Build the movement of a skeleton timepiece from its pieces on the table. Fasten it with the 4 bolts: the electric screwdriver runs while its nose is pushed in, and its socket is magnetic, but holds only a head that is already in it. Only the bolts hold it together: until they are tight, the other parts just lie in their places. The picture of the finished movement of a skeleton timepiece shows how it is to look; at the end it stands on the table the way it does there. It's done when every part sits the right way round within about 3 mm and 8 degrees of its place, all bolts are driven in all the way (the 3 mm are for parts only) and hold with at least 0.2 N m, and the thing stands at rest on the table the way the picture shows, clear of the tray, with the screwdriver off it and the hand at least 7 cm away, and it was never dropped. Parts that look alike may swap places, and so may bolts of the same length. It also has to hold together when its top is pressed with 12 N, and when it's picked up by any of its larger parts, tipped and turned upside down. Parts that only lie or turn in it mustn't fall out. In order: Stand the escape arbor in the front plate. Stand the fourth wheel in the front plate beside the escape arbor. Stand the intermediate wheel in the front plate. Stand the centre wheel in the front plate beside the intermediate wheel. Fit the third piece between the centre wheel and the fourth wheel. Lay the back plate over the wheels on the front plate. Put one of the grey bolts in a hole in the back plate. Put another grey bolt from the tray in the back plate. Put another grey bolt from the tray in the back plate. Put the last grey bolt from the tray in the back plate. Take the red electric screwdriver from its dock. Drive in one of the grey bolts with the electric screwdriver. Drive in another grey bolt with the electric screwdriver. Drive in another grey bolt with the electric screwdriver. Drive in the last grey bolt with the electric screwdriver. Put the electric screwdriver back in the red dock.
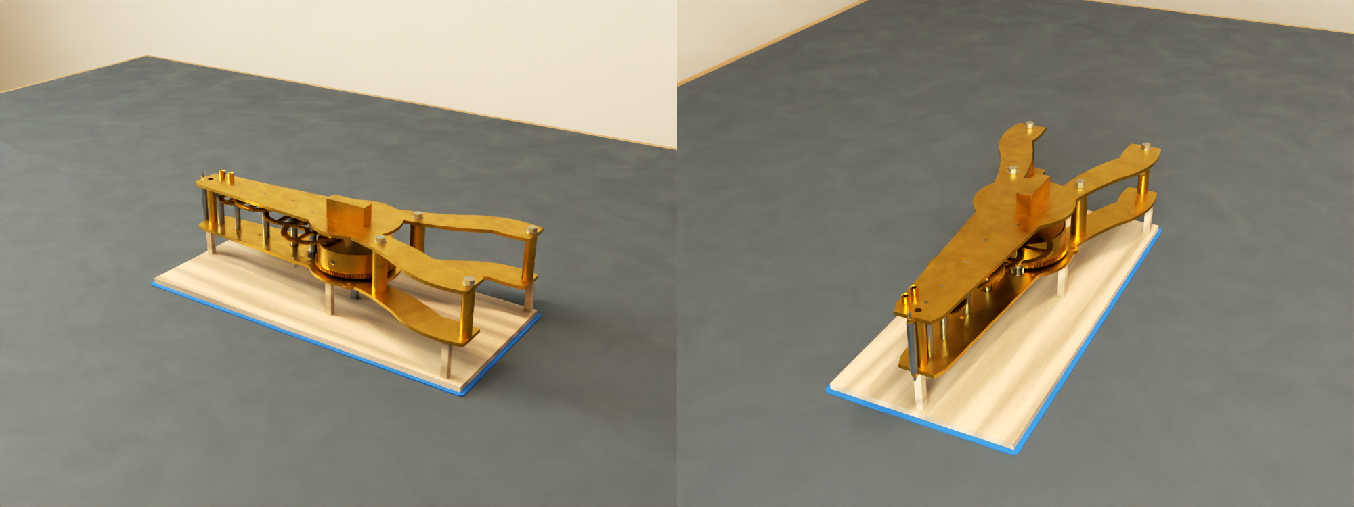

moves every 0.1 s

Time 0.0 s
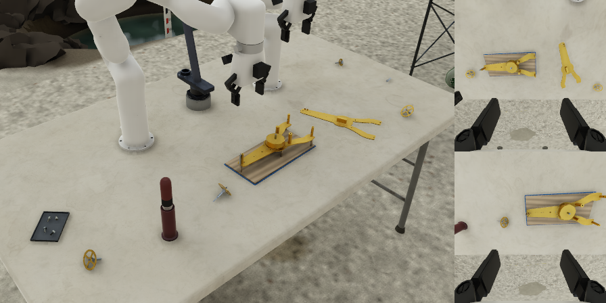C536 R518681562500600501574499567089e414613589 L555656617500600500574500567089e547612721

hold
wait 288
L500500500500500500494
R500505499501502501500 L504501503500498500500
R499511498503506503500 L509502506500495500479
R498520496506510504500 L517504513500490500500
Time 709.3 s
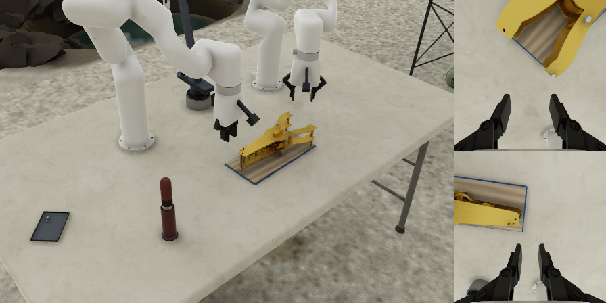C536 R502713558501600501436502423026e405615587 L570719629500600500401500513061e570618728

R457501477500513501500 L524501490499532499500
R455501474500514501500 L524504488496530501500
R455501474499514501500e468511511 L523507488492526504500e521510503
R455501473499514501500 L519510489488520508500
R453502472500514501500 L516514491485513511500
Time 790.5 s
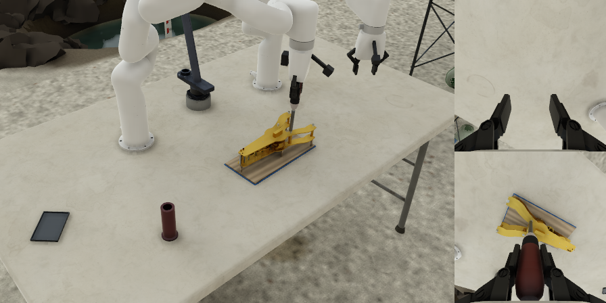C536 R557692593501600500469501405031e451618596 L630708662500600500400500497061e562619740

hold
hold
R498509502
hold
hold
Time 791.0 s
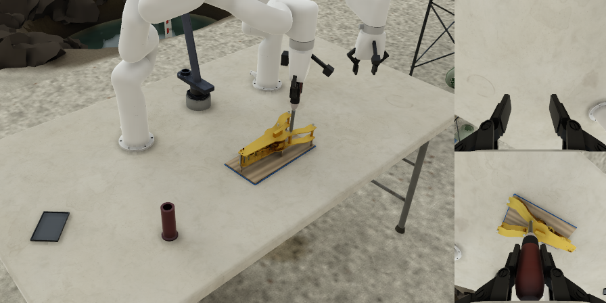C536 R557692593501600500469500405031e451618596 L630708662500600500400500497061e562619740

hold
R497510501
hold
R499510501
hold
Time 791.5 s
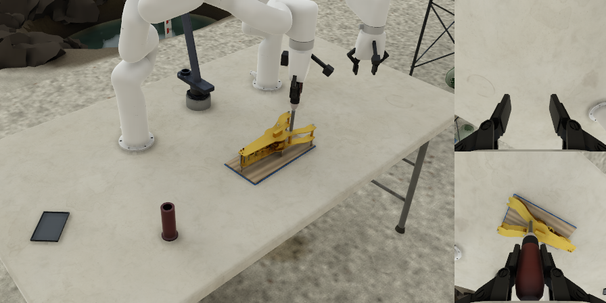C536 R557692593501600500469500405031e451618596 L630708662500600500400500497061e562619740

hold
hold
hold
hold
hold
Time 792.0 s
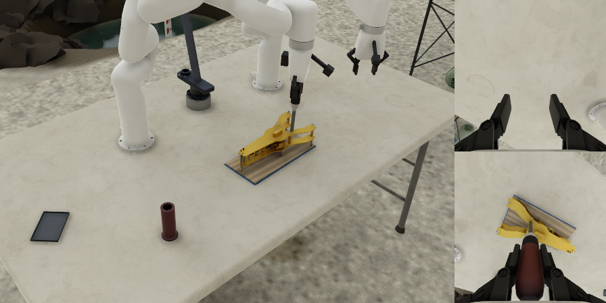C536 R558693592502600499469500405031e451618596 L630708662500600500400500497061e562619740

hold
hold
hold
R498509497
hold
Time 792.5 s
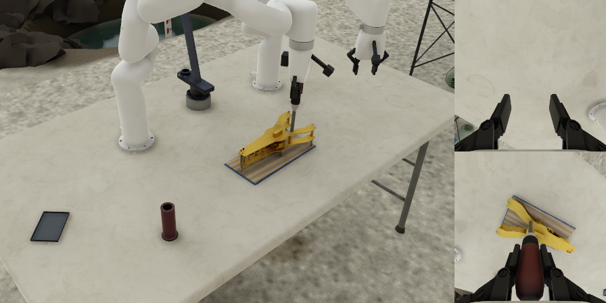C536 R558693592501600499469500405031e451618596 L630708662500600500400500497061e562619740

hold
hold
R499510499
hold
hold
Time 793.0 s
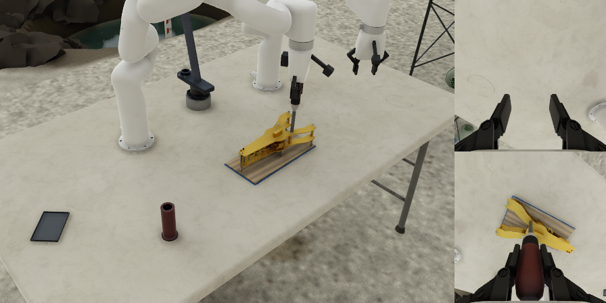C536 R557693592501600499469499405031e451618596 L630708662500600500400500497061e562619740

hold
hold
hold
R497509500
hold
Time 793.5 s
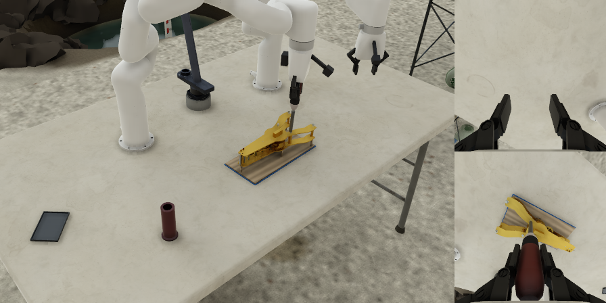C536 R557693593500600500469500405031e451618596 L630708662500600500400500497061e562619740

hold
hold
hold
hold
hold
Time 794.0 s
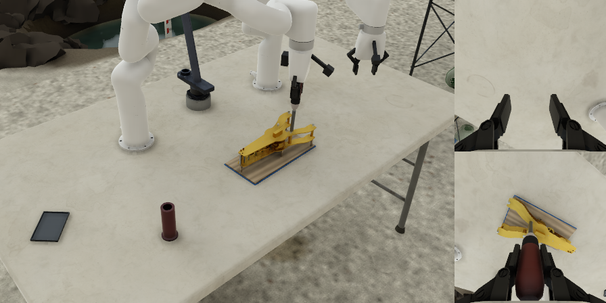C536 R558693592502600500469500405031e451618596 L630708662500600500400500497061e562619740

R497509500
R498510500
hold
hold
hold
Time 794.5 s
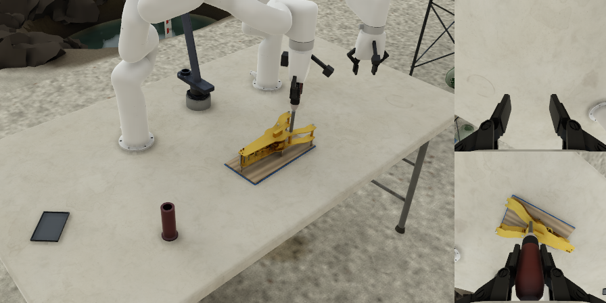C536 R557693592500600500469500405031e451618596 L630708662500600500400500497061e562619740

hold
R497510497
hold
hold
hold
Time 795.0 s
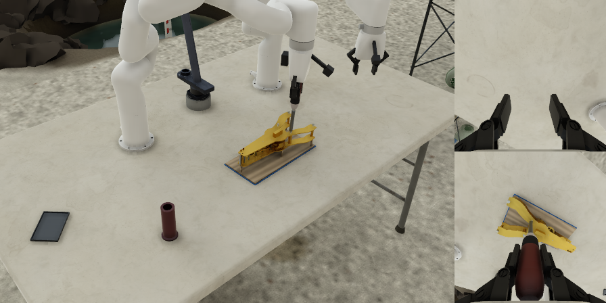C536 R558693593501600500469501405031e451618596 L630708662500600500400500497061e562619740

hold
hold
R498511501
hold
R496510497
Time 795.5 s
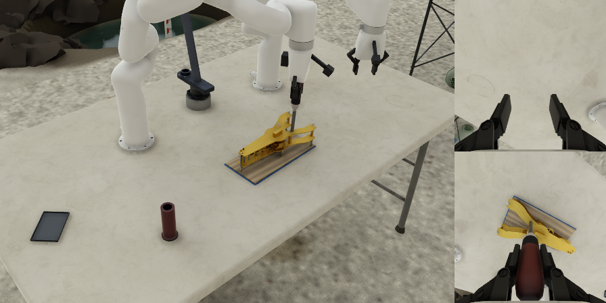C536 R558693592502600499469500405031e451618596 L630708662500600500400500497061e562619740

R497510501
hold
hold
hold
hold
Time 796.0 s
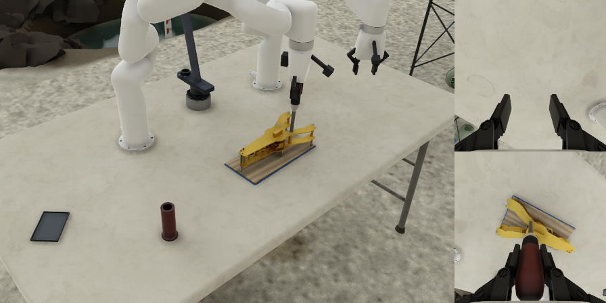C536 R557693592501600499469500405031e451618596 L630708662500600500400500497061e562619740

hold
hold
hold
hold
hold
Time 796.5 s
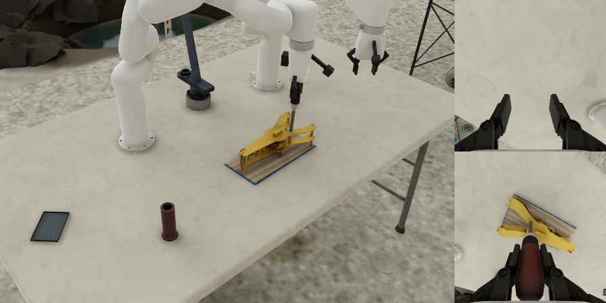C536 R557693593501600500469500405031e451618596 L630708662500600500400500497061e562619740

hold
hold
R498510501
hold
hold
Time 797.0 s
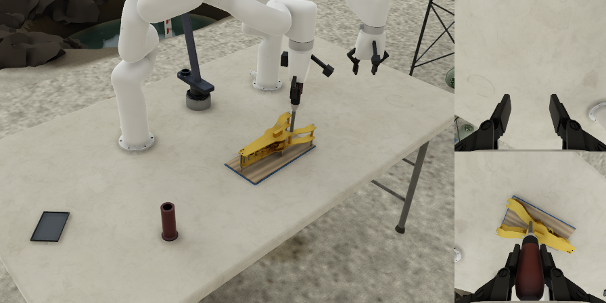C536 R558693592502600499469500405031e451618596 L630708662500600500400500497061e562619740

R497511501
hold
R496510498
hold
hold
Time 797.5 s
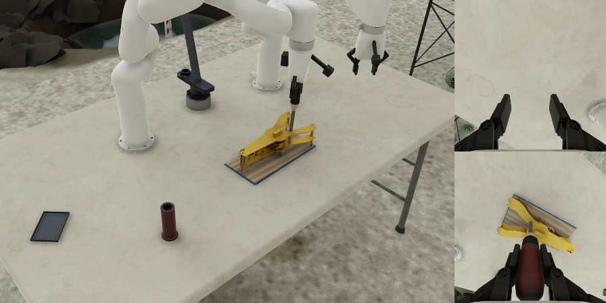C536 R558693593501600500469501405031e451618596 L630708662500600500400500497061e562619740

hold
hold
hold
hold
hold
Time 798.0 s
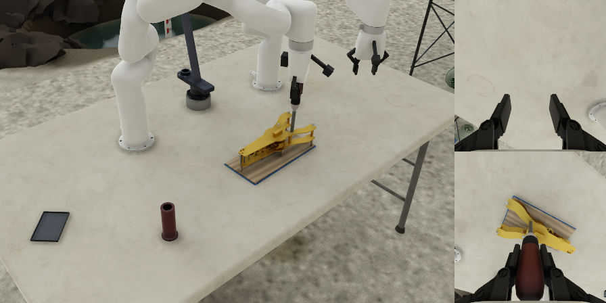C536 R557693592502600499469500405031e450618596 L630708662500600500400500497061e562619740

hold
hold
hold
hold
hold
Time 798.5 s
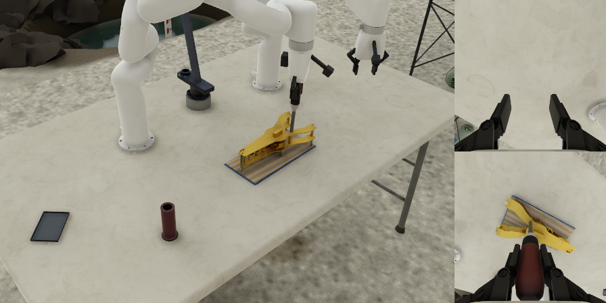C536 R557693592501600499469500405031e451618596 L630708662500600500400500497061e562619740

hold
hold
hold
hold
R498510501
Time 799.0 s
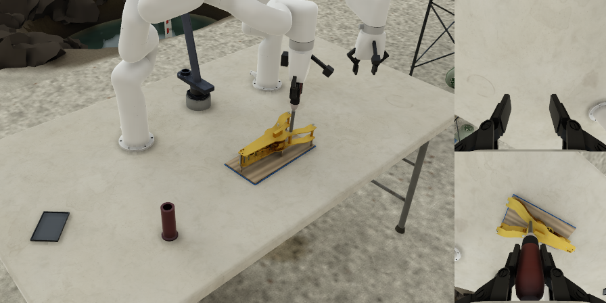C536 R557693593501600500469500405031e451618596 L630708662500600500400500497061e562619740

hold
hold
hold
hold
hold
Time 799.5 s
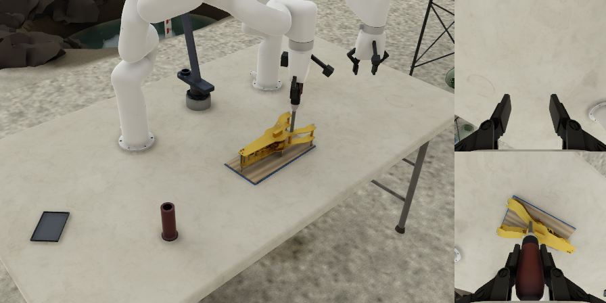C536 R557693592502600499469500405031e451618596 L630708662500600500400500497061e562619740

hold
hold
hold
hold
hold
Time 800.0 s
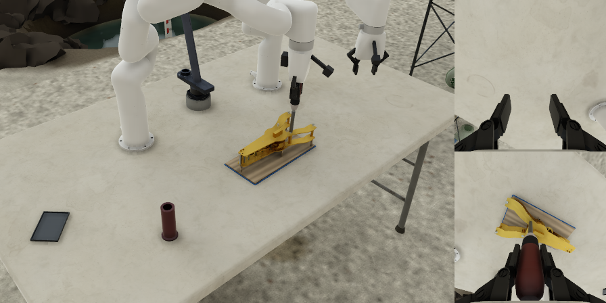C536 R557693593501600500469500405031e451618596 L630708662500600500400500497061e562619740

hold
hold
hold
hold
hold
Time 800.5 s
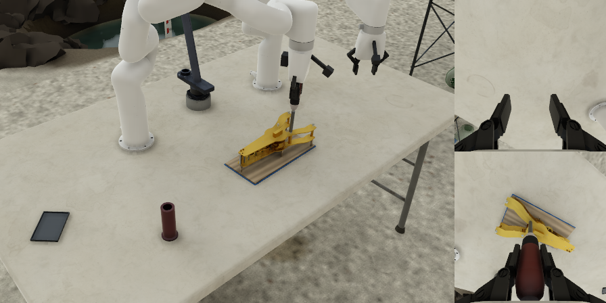C536 R557693593500600500469500405031e451618596 L630708662500600500400500497061e562619740

hold
hold
hold
R498510502
hold
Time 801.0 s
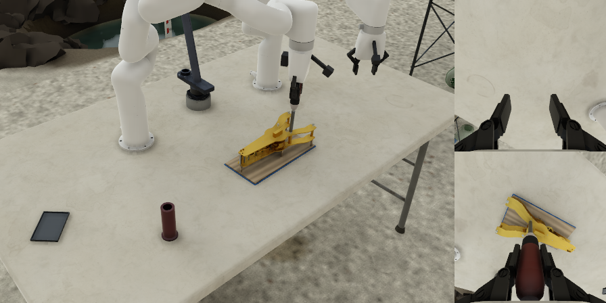C536 R557693593501600500469500405031e451618596 L630708662500600500400500497061e562619740

hold
hold
hold
hold
hold
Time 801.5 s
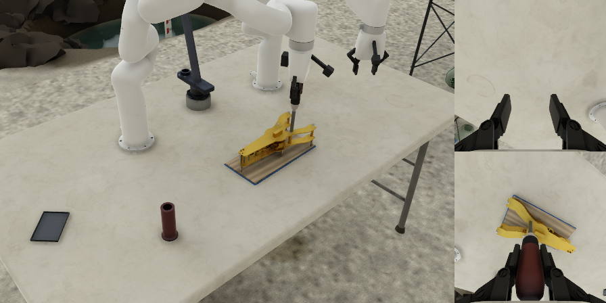C536 R558693592501600499469500405031e451618596 L630708662500600500400500497061e562619740

hold
hold
hold
hold
hold
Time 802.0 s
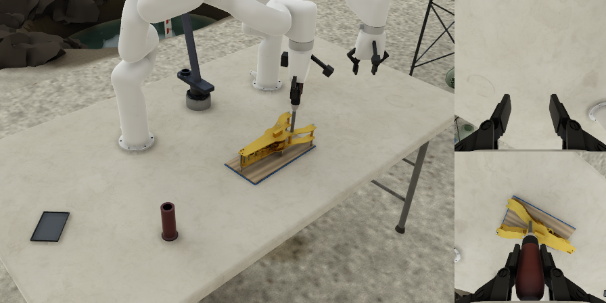C536 R557693592502600499469500405031e451618596 L630708662500600500400500497061e562619740

hold
hold
hold
hold
hold
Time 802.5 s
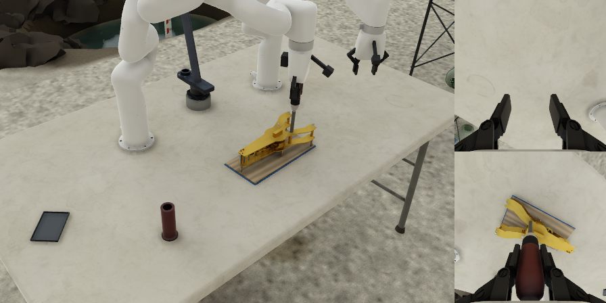C536 R557693592502600499469499405031e451618596 L630708662500600500400500497061e562619740

hold
hold
hold
hold
hold
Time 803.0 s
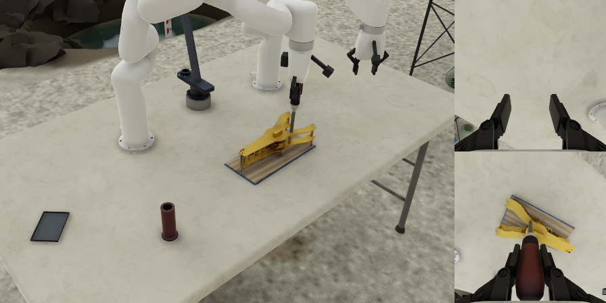C536 R557693592501600499469499405031e451618596 L630708662500600500400500497061e562619740

hold
hold
hold
hold
hold
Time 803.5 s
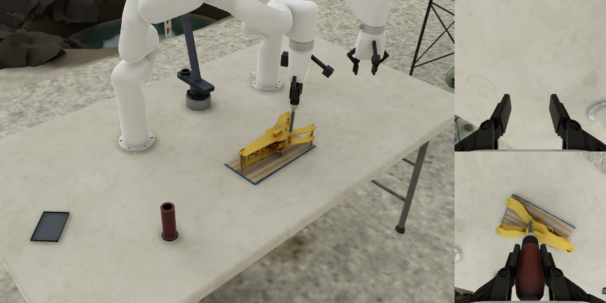C536 R557693593501600500469500405031e451618596 L630708662500600500400500497061e562619740

hold
hold
hold
hold
hold
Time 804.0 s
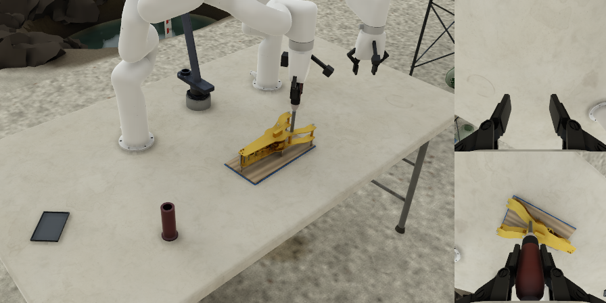C536 R557693592502600499469500405031e451618596 L630708662500600500400500497061e562619740

hold
hold
hold
hold
hold
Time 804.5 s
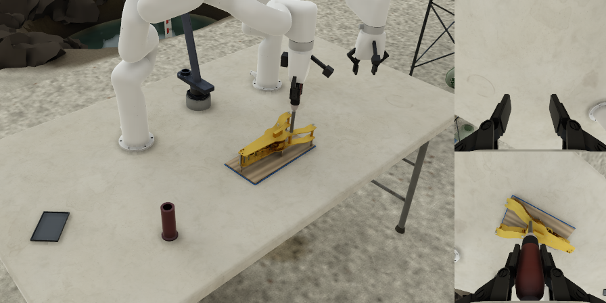C536 R557693592501600499469499405031e451618596 L630708662500600500400500497061e562619740

R498508501
R497506499
R497504501
R499502501
R499498500
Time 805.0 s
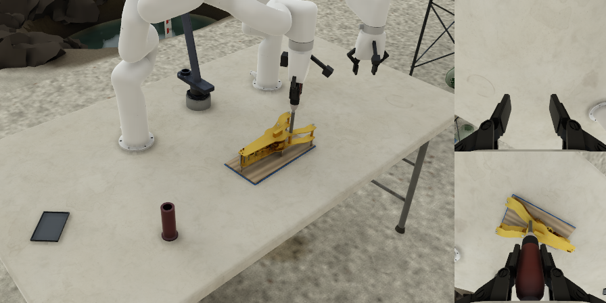C536 R557693592501600499469500405031e451618596 L630708662500600500400500497061e562619740

R499497500
hold
hold
hold
hold
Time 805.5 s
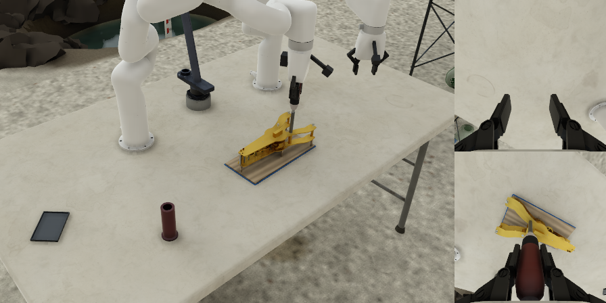C536 R557693592501600499469500405031e451618596 L630708662500600500400500497061e562619740

hold
hold
hold
hold
hold
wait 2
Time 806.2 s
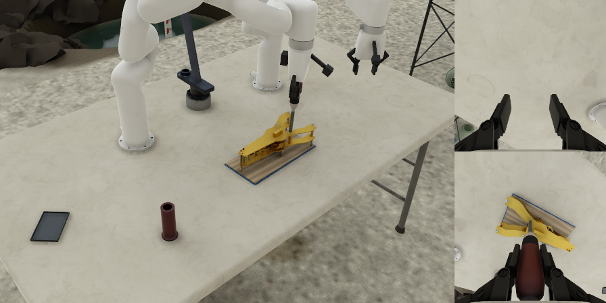C536 R557692592500600499469500405031e451618596 L630708662500600500400500497061e562619740

hold
hold
hold
hold
hold
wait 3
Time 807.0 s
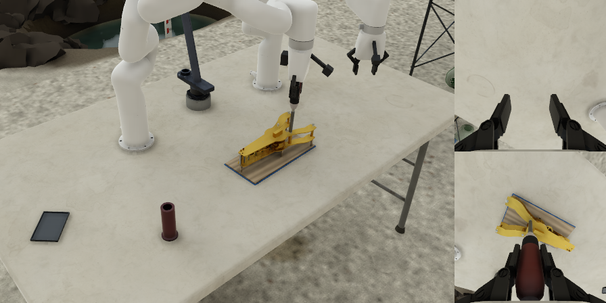C536 R557692592500600499469500405031e451618596 L630708662500600500400500497061e562619740

hold
hold
hold
hold
hold
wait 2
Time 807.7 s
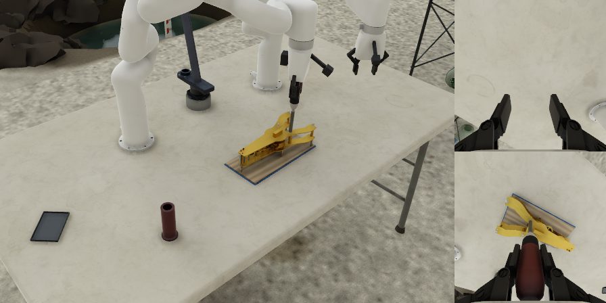C536 R557692592500600499469500405031e451618596 L630708662500600500400500497061e562619740

hold
hold
hold
hold
hold
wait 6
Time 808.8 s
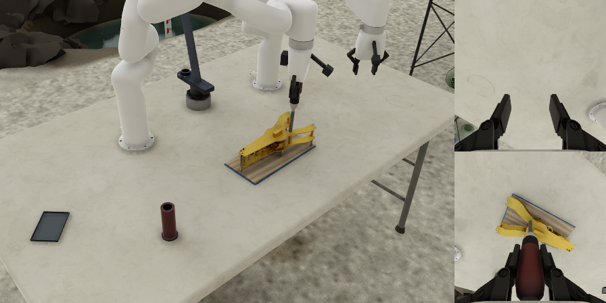C536 R557692592500600499469500405031e451618596 L630708662500600500400500497061e562619740

hold
hold
hold
hold
hold
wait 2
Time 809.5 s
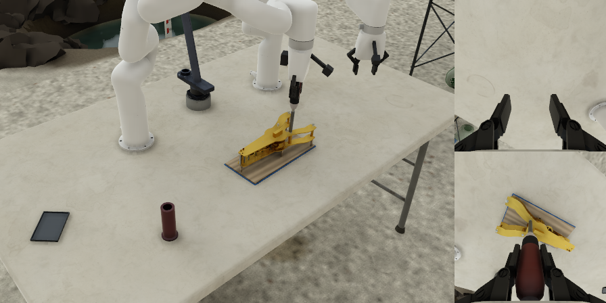C536 R557692592500600499469500405031e451618596 L630708662500600500400500497061e562619740

hold
hold
hold
hold
hold
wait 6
